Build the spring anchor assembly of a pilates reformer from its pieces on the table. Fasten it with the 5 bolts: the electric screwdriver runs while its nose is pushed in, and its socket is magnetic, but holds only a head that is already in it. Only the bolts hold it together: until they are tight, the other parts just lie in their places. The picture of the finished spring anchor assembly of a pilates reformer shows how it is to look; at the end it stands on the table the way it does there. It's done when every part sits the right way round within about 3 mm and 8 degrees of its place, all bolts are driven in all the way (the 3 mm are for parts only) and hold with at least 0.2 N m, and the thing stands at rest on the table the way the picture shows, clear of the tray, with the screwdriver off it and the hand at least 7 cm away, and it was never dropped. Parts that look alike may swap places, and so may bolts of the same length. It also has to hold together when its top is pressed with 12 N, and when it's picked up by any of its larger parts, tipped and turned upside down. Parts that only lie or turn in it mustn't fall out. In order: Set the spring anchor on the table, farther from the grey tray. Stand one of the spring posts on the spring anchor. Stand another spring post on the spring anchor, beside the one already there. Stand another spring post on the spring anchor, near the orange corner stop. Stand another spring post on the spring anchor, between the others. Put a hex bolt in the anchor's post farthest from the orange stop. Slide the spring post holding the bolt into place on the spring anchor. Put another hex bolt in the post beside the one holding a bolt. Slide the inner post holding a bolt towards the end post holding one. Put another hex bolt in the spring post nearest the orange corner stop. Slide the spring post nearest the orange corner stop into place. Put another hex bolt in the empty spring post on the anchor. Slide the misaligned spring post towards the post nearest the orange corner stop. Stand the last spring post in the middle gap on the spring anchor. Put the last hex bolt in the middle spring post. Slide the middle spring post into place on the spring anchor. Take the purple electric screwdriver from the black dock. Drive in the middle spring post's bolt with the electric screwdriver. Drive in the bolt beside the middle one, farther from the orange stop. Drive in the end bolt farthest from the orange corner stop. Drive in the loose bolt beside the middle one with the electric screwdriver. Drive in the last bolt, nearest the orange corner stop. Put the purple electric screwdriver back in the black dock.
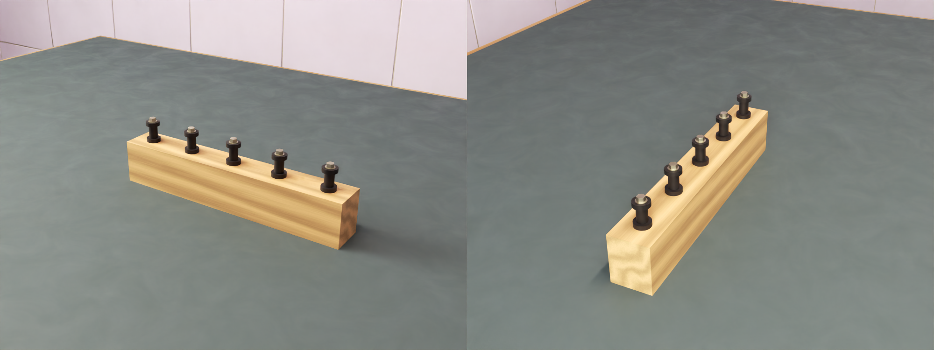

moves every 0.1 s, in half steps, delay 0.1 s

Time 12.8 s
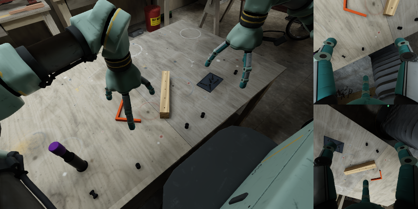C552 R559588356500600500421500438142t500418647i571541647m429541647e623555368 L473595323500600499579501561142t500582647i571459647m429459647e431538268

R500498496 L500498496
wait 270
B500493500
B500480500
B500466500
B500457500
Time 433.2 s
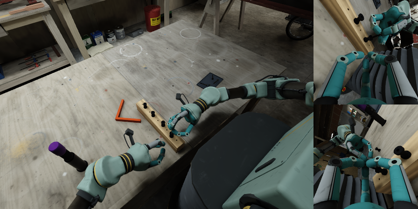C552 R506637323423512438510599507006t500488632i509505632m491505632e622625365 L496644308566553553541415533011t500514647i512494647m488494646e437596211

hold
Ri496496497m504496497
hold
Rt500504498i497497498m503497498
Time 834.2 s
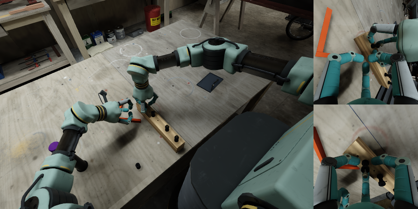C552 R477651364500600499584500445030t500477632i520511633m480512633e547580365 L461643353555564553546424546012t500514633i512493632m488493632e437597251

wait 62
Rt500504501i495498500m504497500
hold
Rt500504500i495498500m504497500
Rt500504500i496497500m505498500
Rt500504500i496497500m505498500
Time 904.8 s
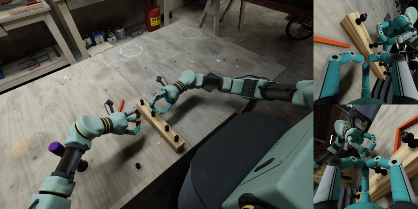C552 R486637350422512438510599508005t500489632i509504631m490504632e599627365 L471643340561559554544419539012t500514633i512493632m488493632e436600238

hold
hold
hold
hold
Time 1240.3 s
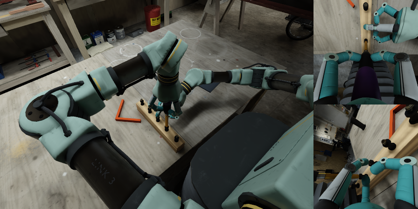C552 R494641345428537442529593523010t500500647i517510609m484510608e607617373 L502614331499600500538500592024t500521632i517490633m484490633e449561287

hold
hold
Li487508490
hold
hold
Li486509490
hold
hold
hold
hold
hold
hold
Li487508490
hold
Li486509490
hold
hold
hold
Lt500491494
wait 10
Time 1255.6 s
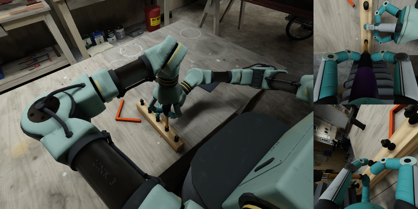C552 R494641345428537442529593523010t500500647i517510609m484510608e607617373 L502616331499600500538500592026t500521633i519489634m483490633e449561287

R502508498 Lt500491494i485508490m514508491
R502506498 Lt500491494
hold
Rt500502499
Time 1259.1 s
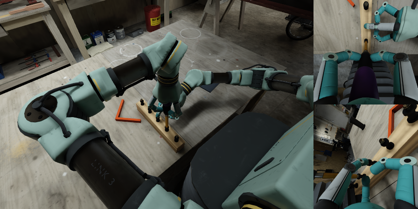C552 R494642345427537442529593523010t500500647i517510609m484510608e607618373 L502614330499600500538500592024t500520632i519490633m484490633e449560287

R500492494 L542474443
R502490496 L552482430e506510508
R502490496 L552492432
L542500447
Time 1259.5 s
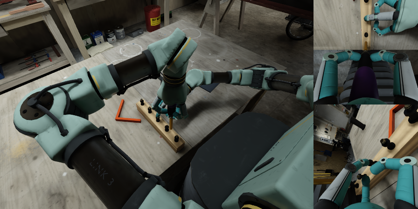C552 R494641345427537442529593523011t500503645i517510609m484510608e607618373 L507610324499600500538500592024t500520632i519490633m485490633e449558287

Rt500502499 L529502465
hold
Rt500499501
Rt500498501
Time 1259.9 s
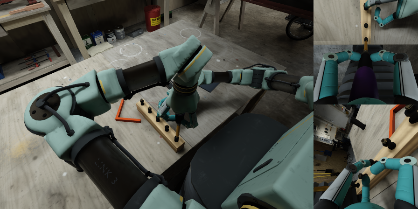C552 R494641345428537442529593523013t500505644i517510609m484510608e607618374 L513610317499600500538500592024t500520632i519490633m485490633e450560289

Rt500498502
Rt500497502
Rt500497502
Rt500497501
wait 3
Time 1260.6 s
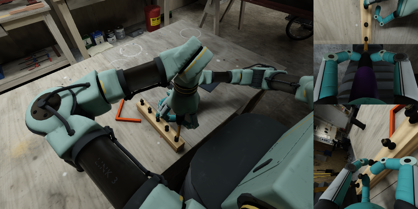C552 R494641345428537442529593523010t500500647i517510609m484510608e607618374 L513610317499600500538500592024t500520632i519490633m485490633e450561289

hold
hold
hold
hold
hold
hold
hold
hold
hold
hold
hold
hold
hold
hold
hold
hold
Lm513504492
hold
hold
Lm513505492
hold
hold
hold
hold
Lt500491493
hold
hold
hold
hold
hold
hold
hold
hold
hold
hold
hold
hold
hold
Li485506491
hold
hold
Li486507491
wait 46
Lt500492494
hold
hold
Li485507491
hold
hold
hold
hold
hold
Lm512504492
hold
hold
hold
hold
hold
hold
hold
hold
hold
hold
hold
hold
hold
hold
hold
hold
hold
hold
hold
hold
hold
hold
Lm512504493
hold
hold
hold
hold
hold
hold
hold
hold
hold
hold
hold
hold
hold
hold
hold
hold
hold
hold
hold
hold
hold
hold
hold
hold
hold
hold
hold
hold
hold
hold
hold
L500498498
L498502500
L498506504
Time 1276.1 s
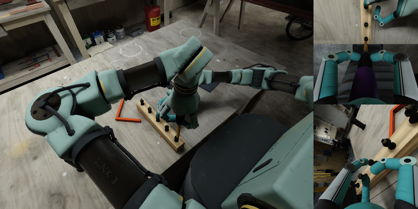C552 R494641345428537442529593523010t500500647i517510609m484510608e607618374 L513610317499600500538500592024t500520632i518489633m485489633e450561289

L496508506
L496510506
L498510502
L500510498
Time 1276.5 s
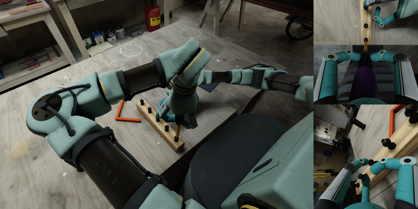C552 R494641345428537442529593523010t500500647i517510609m484510608e607618374 L512612318499600500538501592024t500520632i518489633m485489633e450562289

L500510496
L500510496
L500512496
L500510498500500500500
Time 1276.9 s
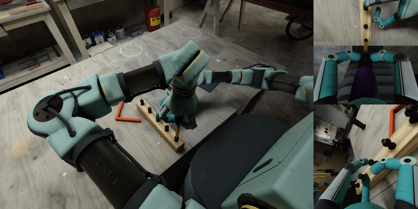C552 R494641345427537442529593523010t500500647i517510609m484510608e607618373 L512613318499600501538500592024t500520632i518490633m485489633e450563289

L500508496
hold
Li485507490
Lt500492496i487509491m512509491
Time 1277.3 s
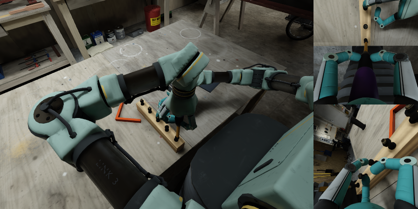C552 R494641345428537442529593523010t500500647i517510609m484510608e607618373 L512614318499600500538500592024t500520632i518489633m484489633e450563289

L500502498
hold
Lt500492495m513508491
L500500498m513507491
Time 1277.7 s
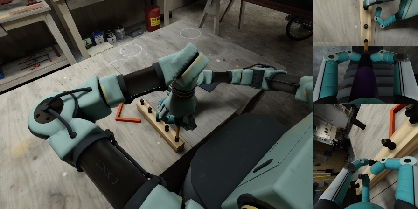C552 R494641345428537442529593523010t500500647i517510609m484510608e607618373 L512614318499600500538500592024t500520632i518490633m484490633e450563289

L500498498
L500496498
hold
L502498498
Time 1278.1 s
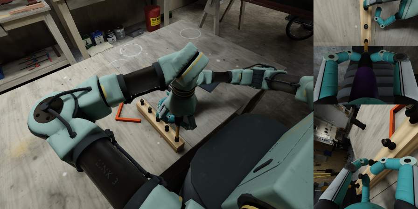C552 R494641345428537442529593523010t500500647i517510609m484510608e607618373 L512614318499600500538500592024t500520632i518490633m484490633e450563289

hold
hold
Li486507490
hold
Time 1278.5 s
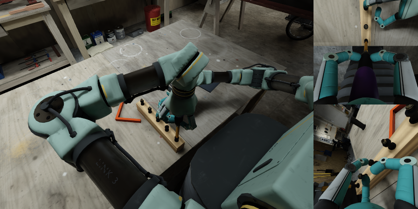C552 R494641345428537442529593523010t500500647i517510609m484510608e607618373 L512614318499600500538500592024t500520632i518490633m484490633e450563289

hold
hold
hold
hold
hold
hold
hold
hold
hold
Li487508491
hold
hold
hold
hold
hold
hold
hold
Lm513506492
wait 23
Li486507491
hold
hold
hold
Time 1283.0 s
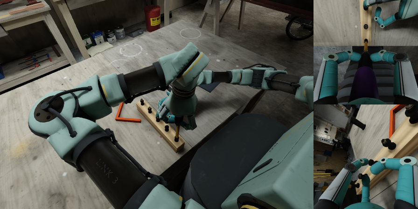C552 R494641345428537442529593523010t500500647i517510609m484510608e607618374 L512614318499600500538500592024t500520632i518490633m484490633e450563289

hold
hold
hold
Lm513505492
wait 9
L500500498
L500504498
L500508498
L500510498
L500510498
hold
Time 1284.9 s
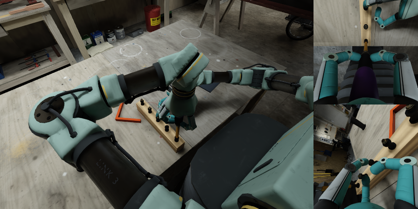C552 R494641345428537442529593523010t500500647i517510609m484510608e607618373 L512615318499600500538500592024t500520632i518489633m484489633e450563289

hold
L500506498
hold
L500506498
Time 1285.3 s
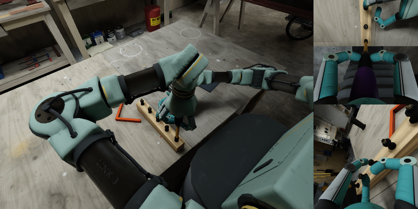C552 R494641345428537442529593523010t500500647i517510609m484510608e607618373 L512615318499600500538500592024t500520632i518489633m484489633e450564289

hold
L500506498
hold
L500506498
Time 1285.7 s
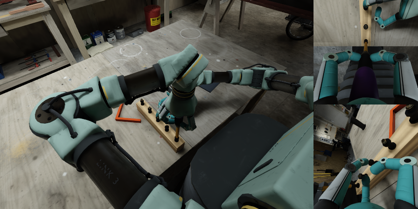C552 R494641345428537442529593523010t500500647i517510609m484510608e607618373 L512616318499600500538500592024t500520632i518489633m484489633e450564289

L500500498
L500494498
L500492498
hold
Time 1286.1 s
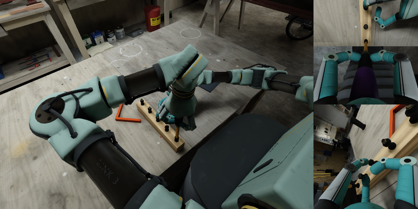C552 R494641345428537442529593523010t500500647i517510609m484510608e607618373 L512615318499600500538500592024t500520632i518489633m484489633e450564289

L500496498
hold
hold
hold
hold
Lt500491494
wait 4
